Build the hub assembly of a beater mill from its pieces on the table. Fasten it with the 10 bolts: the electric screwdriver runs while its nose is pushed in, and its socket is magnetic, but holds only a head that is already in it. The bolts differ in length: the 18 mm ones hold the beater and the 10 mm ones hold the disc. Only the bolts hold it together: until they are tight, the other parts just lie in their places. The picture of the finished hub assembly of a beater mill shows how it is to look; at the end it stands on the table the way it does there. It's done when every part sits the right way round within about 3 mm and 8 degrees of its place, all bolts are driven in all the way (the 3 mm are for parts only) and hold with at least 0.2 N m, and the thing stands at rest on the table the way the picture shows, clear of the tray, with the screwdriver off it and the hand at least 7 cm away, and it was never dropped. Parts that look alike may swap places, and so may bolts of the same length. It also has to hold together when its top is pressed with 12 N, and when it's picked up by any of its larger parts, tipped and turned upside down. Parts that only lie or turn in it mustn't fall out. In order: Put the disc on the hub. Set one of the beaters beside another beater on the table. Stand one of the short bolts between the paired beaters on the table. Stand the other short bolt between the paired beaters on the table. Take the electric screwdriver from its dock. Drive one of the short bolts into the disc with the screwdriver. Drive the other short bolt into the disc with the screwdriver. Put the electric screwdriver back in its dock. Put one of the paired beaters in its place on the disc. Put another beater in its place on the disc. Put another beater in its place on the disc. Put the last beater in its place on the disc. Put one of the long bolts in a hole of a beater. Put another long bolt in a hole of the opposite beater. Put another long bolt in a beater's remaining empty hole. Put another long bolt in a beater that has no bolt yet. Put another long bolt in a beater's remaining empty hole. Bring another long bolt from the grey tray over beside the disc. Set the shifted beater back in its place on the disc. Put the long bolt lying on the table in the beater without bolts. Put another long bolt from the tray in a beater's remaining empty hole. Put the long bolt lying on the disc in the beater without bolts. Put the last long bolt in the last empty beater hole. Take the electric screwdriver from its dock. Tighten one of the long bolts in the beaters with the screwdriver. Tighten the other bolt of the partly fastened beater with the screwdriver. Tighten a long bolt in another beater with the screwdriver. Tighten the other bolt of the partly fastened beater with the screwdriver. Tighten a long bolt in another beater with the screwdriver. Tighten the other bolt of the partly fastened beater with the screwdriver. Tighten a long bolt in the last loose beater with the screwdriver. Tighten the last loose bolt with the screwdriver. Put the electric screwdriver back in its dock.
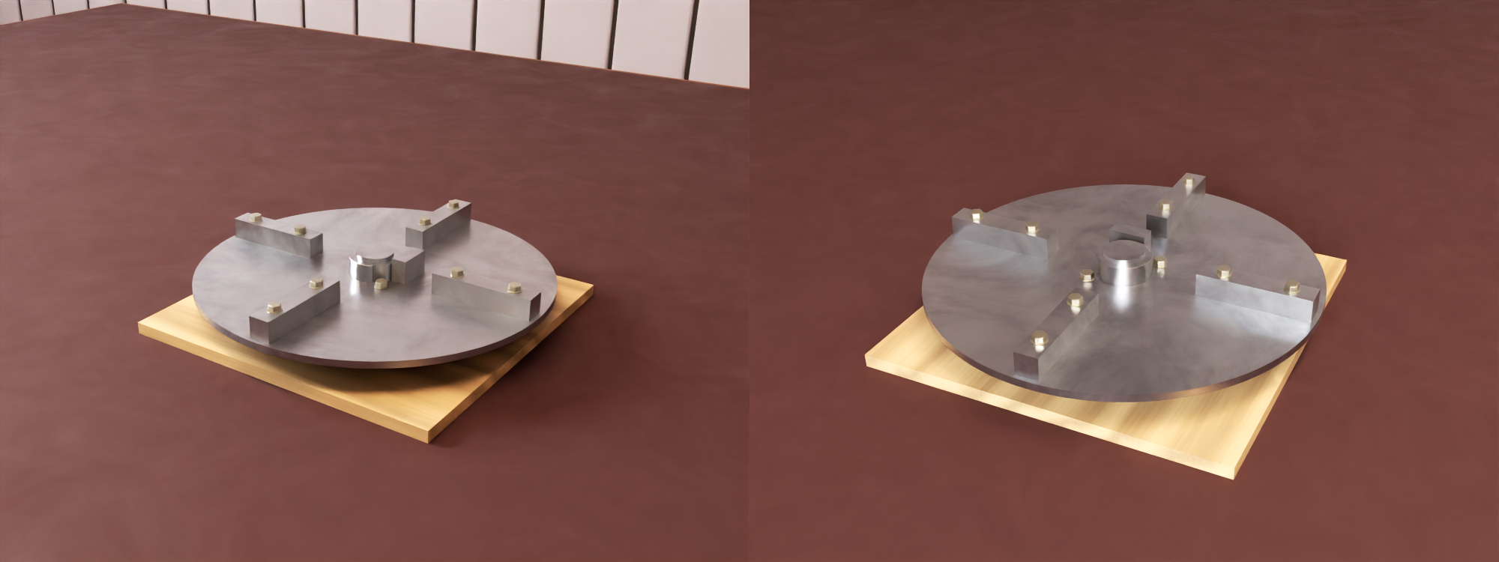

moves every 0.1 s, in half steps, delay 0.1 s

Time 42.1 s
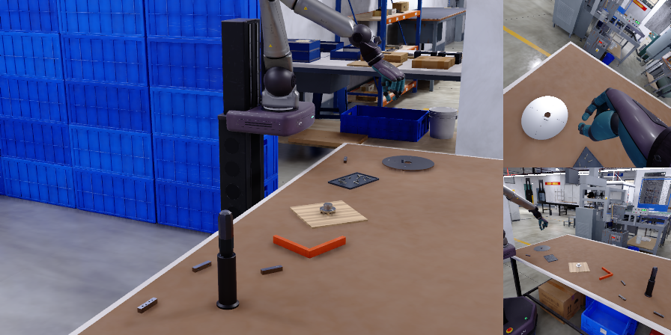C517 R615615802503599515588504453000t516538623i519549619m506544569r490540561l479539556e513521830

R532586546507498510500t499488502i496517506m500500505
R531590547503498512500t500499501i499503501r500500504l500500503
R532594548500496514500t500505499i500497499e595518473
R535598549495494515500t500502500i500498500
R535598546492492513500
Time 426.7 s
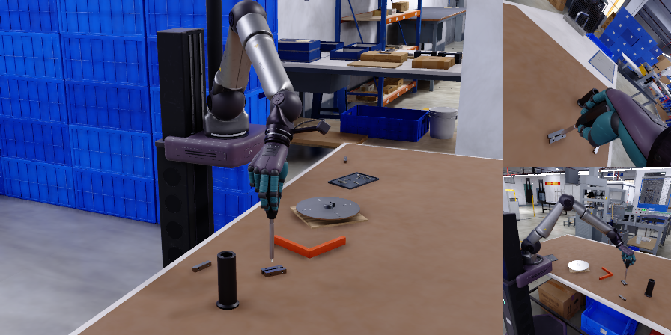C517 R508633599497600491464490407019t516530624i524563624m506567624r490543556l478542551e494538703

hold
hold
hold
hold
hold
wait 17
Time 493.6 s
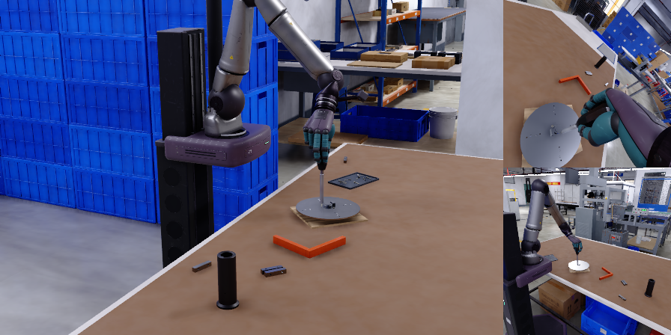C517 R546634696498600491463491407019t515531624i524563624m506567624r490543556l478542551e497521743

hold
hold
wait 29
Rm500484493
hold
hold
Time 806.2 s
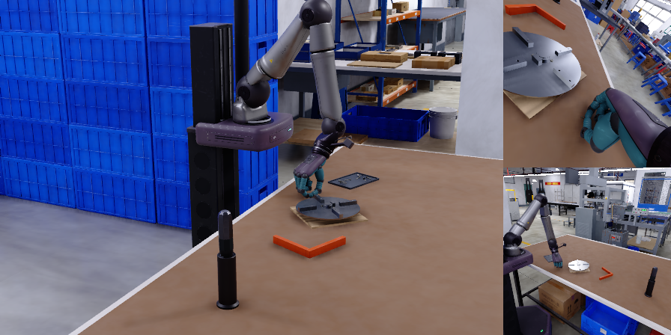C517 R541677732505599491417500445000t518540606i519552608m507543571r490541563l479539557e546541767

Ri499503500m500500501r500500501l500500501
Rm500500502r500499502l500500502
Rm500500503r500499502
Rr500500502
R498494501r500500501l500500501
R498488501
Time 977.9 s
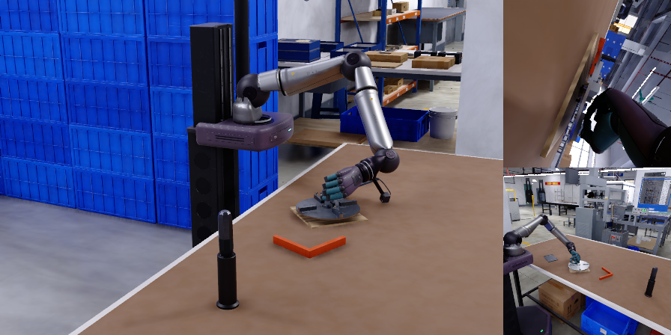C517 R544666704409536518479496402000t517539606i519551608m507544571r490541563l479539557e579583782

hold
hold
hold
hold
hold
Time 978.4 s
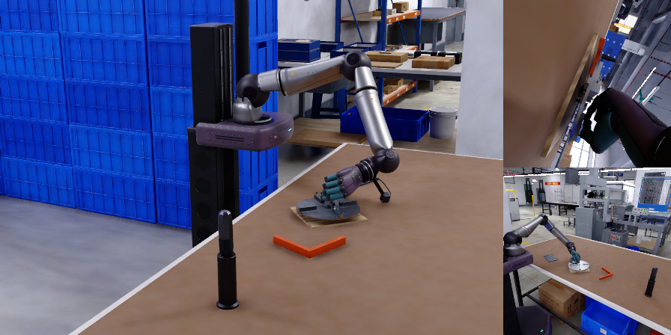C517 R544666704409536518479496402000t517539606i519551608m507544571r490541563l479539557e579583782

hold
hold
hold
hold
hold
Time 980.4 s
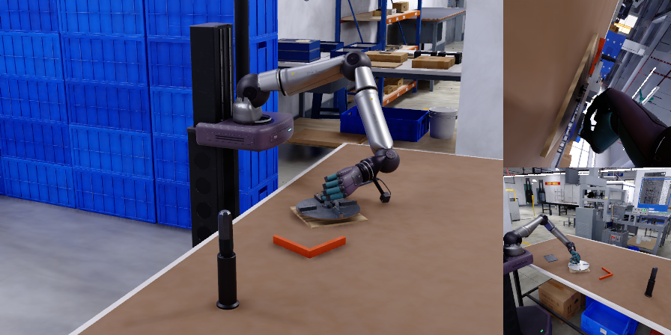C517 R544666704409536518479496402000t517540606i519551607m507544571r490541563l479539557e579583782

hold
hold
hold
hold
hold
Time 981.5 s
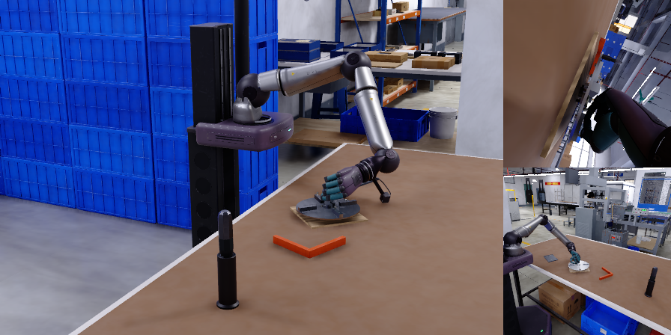C517 R544666704409536518479496402000t517540606i519551607m507544571r490541563l479539557e579583782

hold
hold
hold
hold
hold
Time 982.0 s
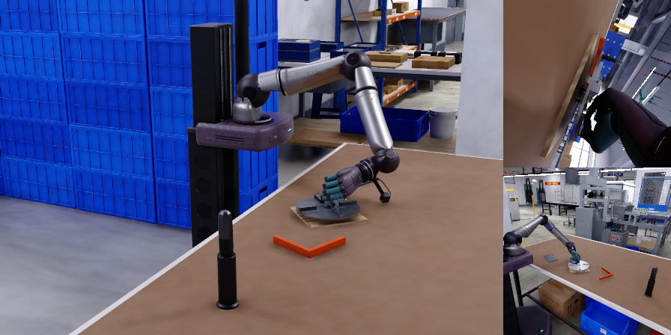C517 R544666704409536518479496402000t517540606i519551607m507544571r490541563l479539557e579583782

hold
hold
hold
hold
hold
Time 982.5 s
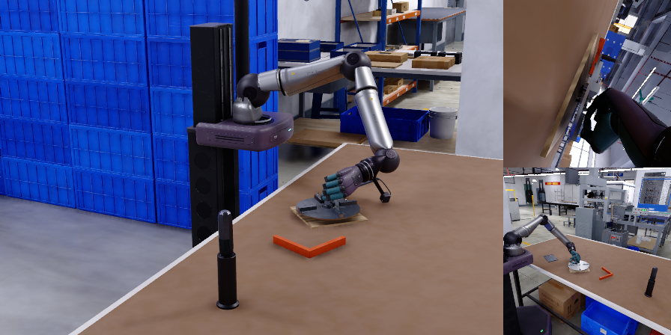C517 R544666704409536518479496402000t517539606i519551608m507544571r490541563l478539557e579583782

hold
hold
hold
hold
hold
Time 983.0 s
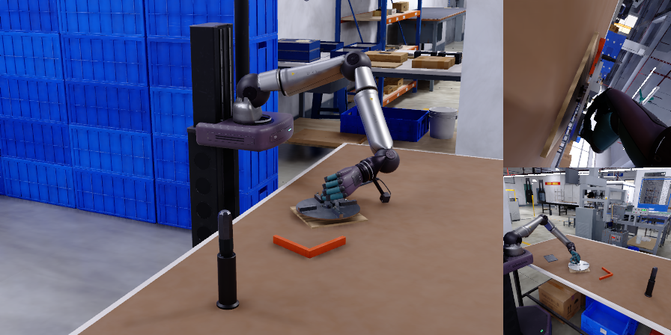C517 R544666704409536518479496402000t517540606i519551607m507544571r490541563l479539557e579583782

hold
hold
hold
hold
hold
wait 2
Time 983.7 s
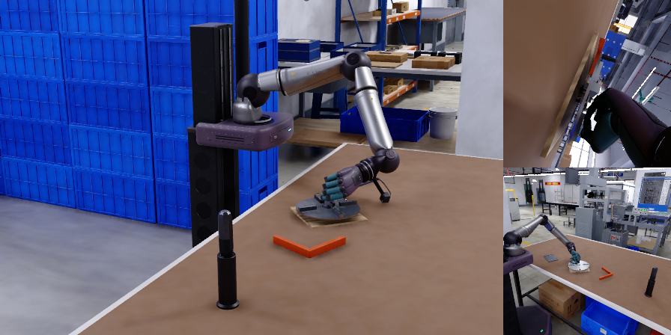C517 R544666704409536518479496402000t517540606i519551607m507544571r490541563l479539557e579583782

hold
hold
hold
hold
Rt501502499
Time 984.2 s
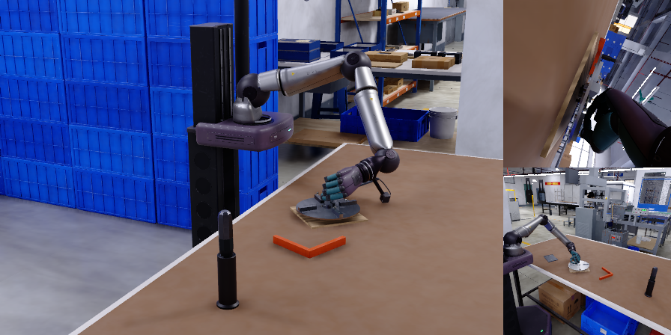C517 R544666704409536518479496402000t517539606i519551608m507544571r490541563l478539557e579583782

hold
hold
hold
hold
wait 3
Rt500501500
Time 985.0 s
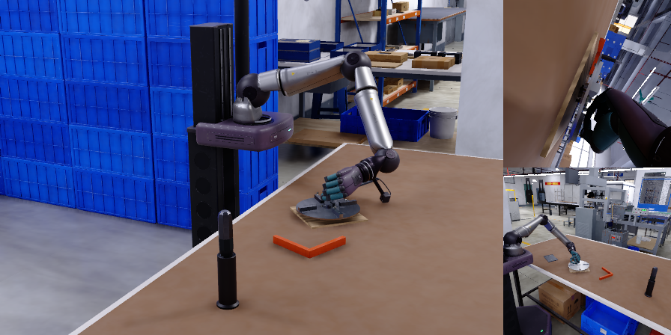C517 R544666704409536518479496402000t518540606i519551608m507544571r490541563l478539557e579583782

hold
Ri500499499
hold
hold
hold
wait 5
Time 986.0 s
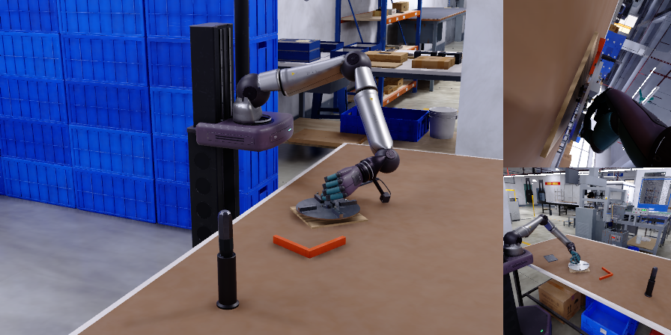C517 R544666704409536518479496402000t517540606i519551607m507544571r490541563l478539557e579583782

hold
hold
hold
hold
hold
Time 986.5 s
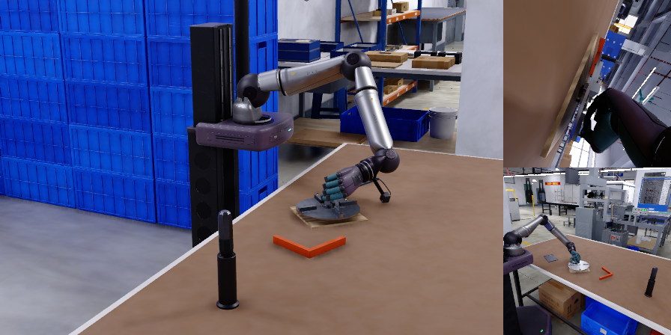C517 R544666704409536518479496402000t517540606i519551607m507544571r490541563l479539557e579583782

hold
hold
hold
hold
hold
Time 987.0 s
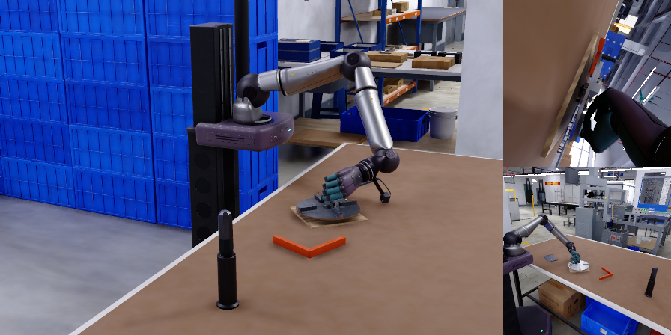C517 R544666704409536518479496402000t517540606i519551607m507544571r490541563l479539557e579583782

hold
hold
hold
hold
hold
hold
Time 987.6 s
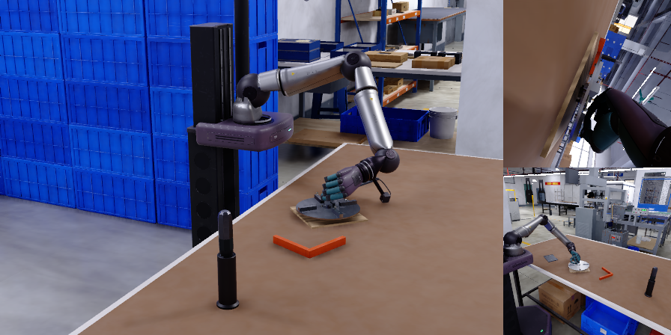C517 R544666704409536518479496402000t517540606i519551607m507544571r490541563l479539557e579583782

hold
hold
hold
hold
hold
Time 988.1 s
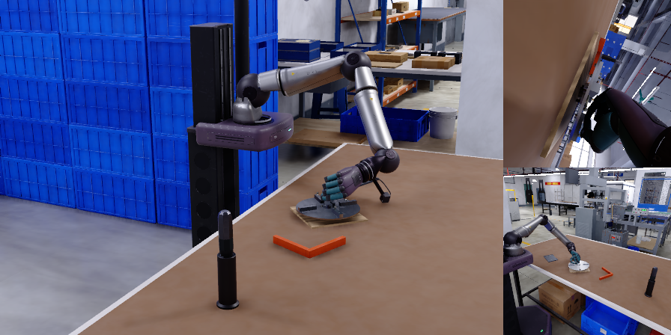C517 R544666704409536518479496402000t517540606i519551607m507544571r490541563l479539557e579583782

hold
hold
hold
hold
hold
hold
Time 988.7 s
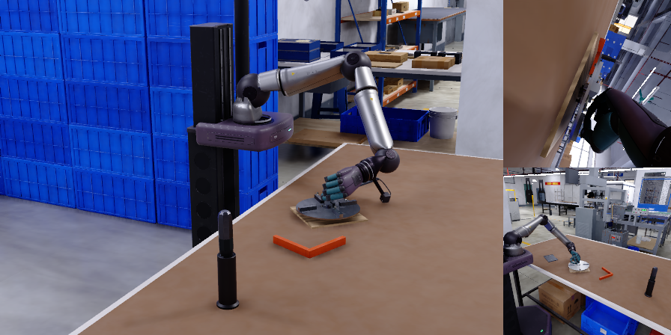C517 R544666704409536518479496402000t517540606i519551607m507544571r490541563l479539557e579583782

hold
hold
hold
hold
hold
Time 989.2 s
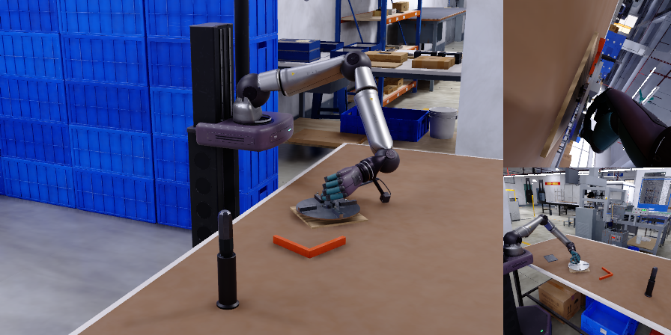C517 R544666704409536518479496402000t517540606i519551607m507544571r490541563l479539557e579583782

hold
hold
hold
hold
hold
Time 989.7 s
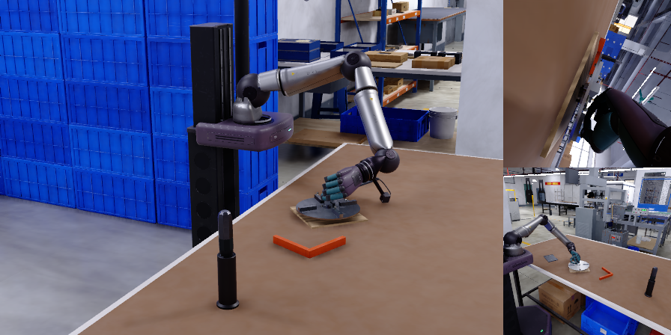C517 R544666704409536518479496402000t517540606i519551607m507544571r490541563l479539557e579583782

hold
hold
hold
hold
hold
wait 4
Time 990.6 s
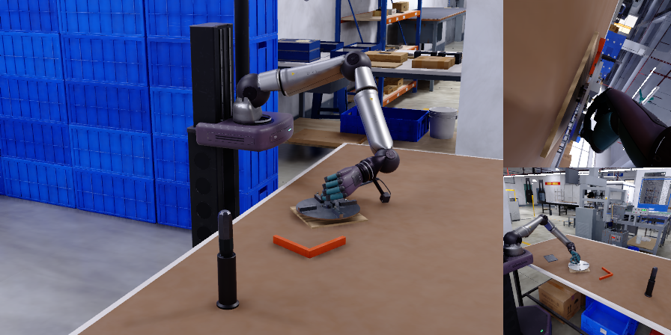C517 R544666704409536518479496402000t517540606i519551607m507544571r490541563l479539557e579583782

hold
hold
hold
hold
hold
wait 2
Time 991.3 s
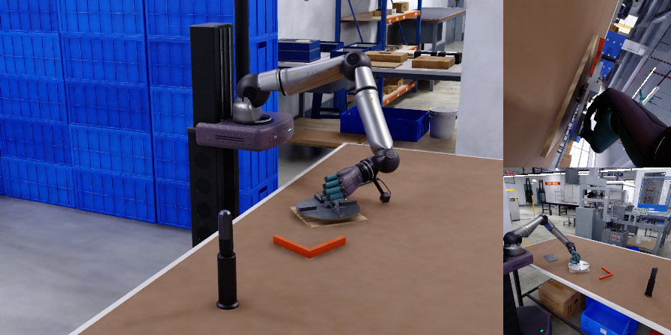C517 R544666704409536518479496402000t517540606i519551607m507544571r490541563l479539557e579583782

hold
hold
hold
hold
hold
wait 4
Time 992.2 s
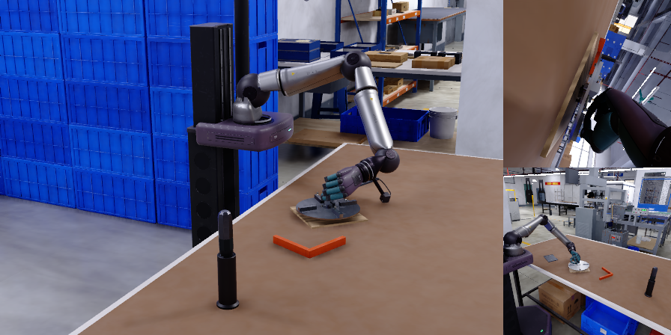C517 R544666704409536518479496402000t517540606i519551607m507544571r490541563l479539557e579583782

hold
hold
hold
hold
hold
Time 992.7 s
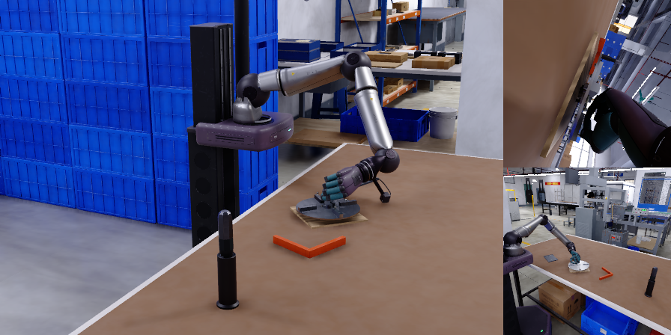C517 R544666704409536518479496402000t517540606i519551607m507544571r490541563l478539557e579583782

hold
hold
Ri500499500
hold
hold
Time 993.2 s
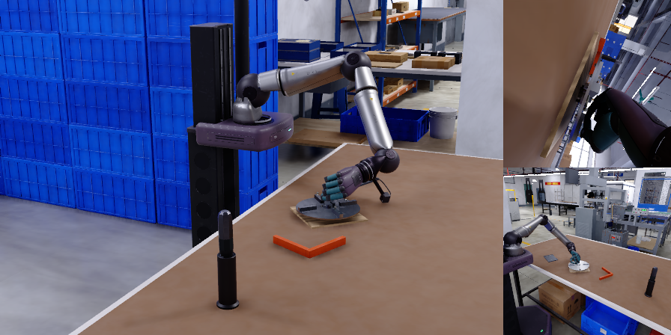C517 R544666704409536518479496402000t517540606i519551607m507544571r490541563l479539557e579583782

hold
hold
hold
Rt500502499
hold
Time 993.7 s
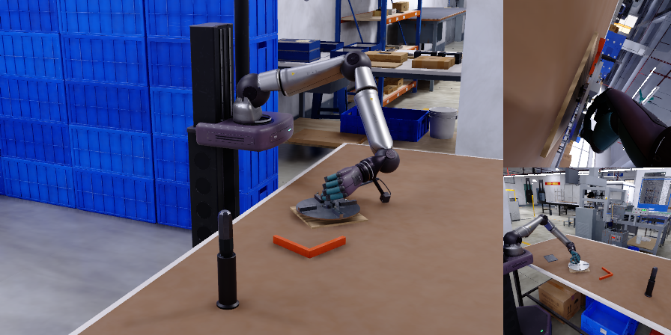C517 R544666704409536518479496402000t517540606i519551607m507544571r490541563l479539557e579583782

hold
hold
hold
hold
hold
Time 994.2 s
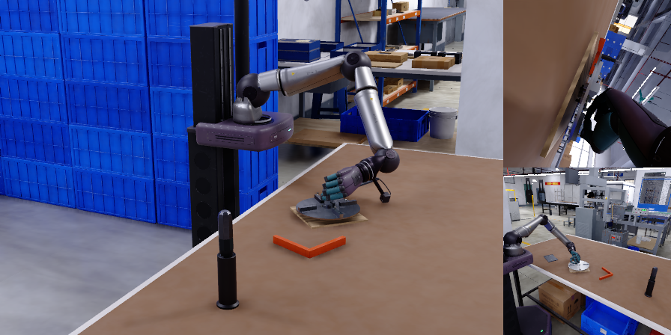C517 R544666704409536518479496402000t517540606i519551608m507544571r490541563l478539557e579583782

hold
hold
hold
hold
hold
hold
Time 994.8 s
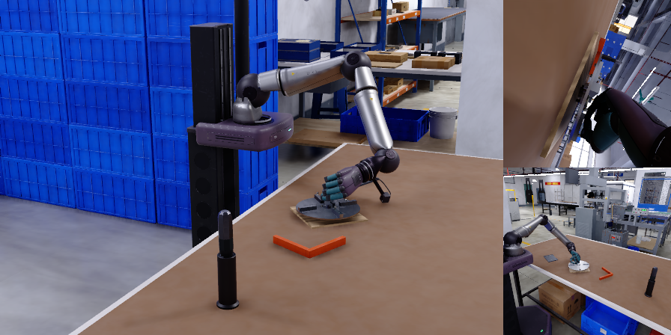C517 R544666704409536518479496402000t517540606i519551608m507544571r490541563l479539557e579583782

Rt501501500
hold
hold
hold
hold
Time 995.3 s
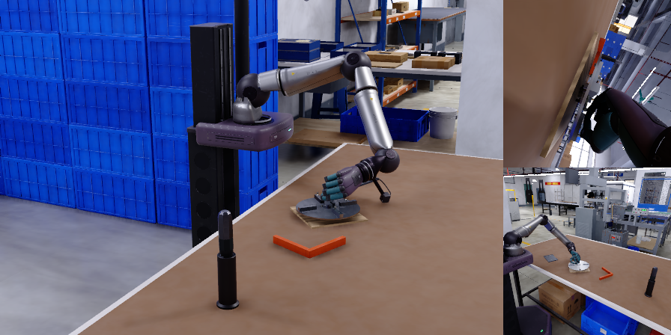C517 R544666704409536518479496402000t517540606i519551608m507544571r490541563l478539557e579583782

hold
hold
hold
hold
Rl501500499
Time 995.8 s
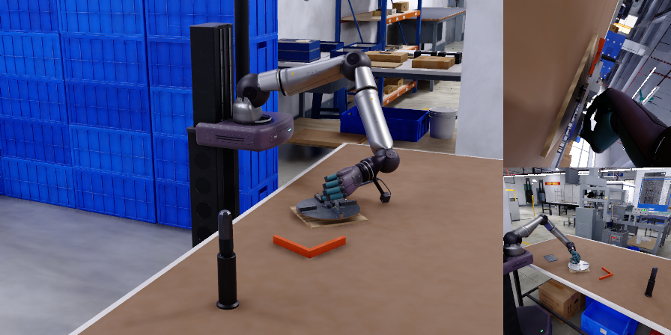C517 R544666704409536518479496402000t517540606i519551608m507544571r490541563l478539557e579583782

hold
hold
hold
hold
hold
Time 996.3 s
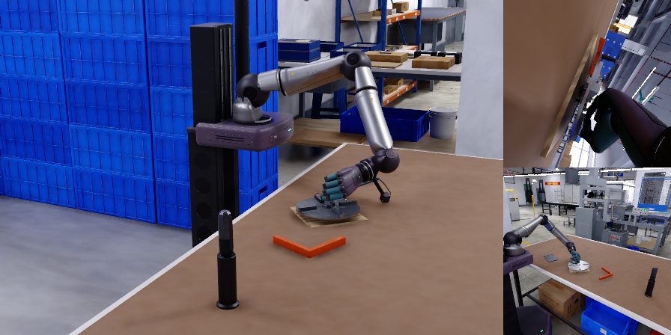C517 R544666704409536518479496402000t517540606i519551608m507544571r490541563l479539556e579583782

hold
hold
hold
hold
hold
hold
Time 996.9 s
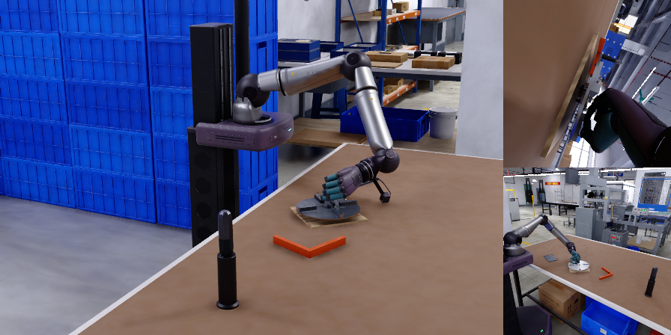C517 R544666704409536518479496402000t518540606i519551607m507544571r490541563l479539556e579583782

hold
hold
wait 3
Rt500502499
hold
hold
